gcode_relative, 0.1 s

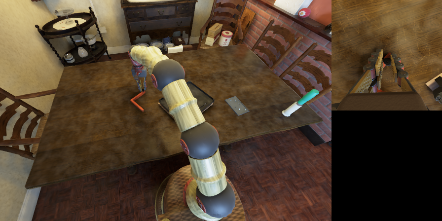R 771 185 810, 0 0 -100, -26 -97 0, 18. Base. Camera 51 178 1521, 56 -13 -82, -22 -97 0

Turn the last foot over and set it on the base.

G91 G1 X-5.5 Y-11.0 Z11.9 A0.2 B0.0 C3.5 S10.1
